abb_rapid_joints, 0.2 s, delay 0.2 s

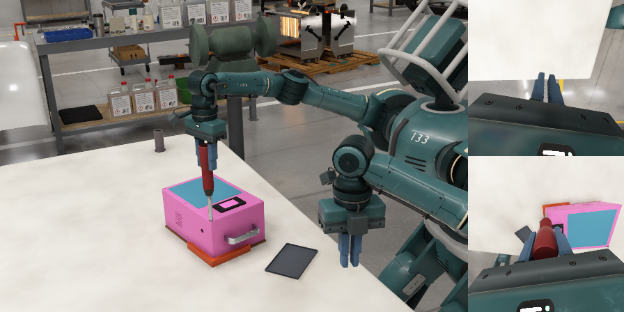R joints 113 10 -102 40 -69 100 0, 604 -129 299, 2 2 -100, 50 -87 -1, 34. L joints 103 65 -79 102 -79 111 -56, 420 341 267, 0 -1 -100, -100 9 0, 9. Torso joints 308. Base. Camera 792 1140 833, -19 -91 -38, -97 22 -5
T_ROB_R: MoveAbsJ [112.5,9.6,-102.2,39.8,-69.4,99.9,-0.2], vmax, fine, tool0;
T_ROB_R: g_MoveTo 34.0;
T_ROB_L: MoveAbsJ [103.2,65.2,-78.6,101.8,-79.0,111.2,-56.1], vmax, fine, tool0;
T_ROB_L: g_MoveTo 8.6;
Set_torso [308.0];
Set_base [0.0,0.0,0.0];

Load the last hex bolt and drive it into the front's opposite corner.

T_ROB_R: MoveAbsJ [111.4,10.0,-99.7,40.1,-71.7,100.5,0.2], vmax, fine, tool0;
T_ROB_R: g_MoveTo 0.3;
T_ROB_L: MoveAbsJ [103.2,65.1,-78.6,101.7,-79.0,111.3,-56.2], vmax, fine, tool0;
T_ROB_L: g_MoveTo 9.3;
Set_base [0.0,-0.2,0.0];
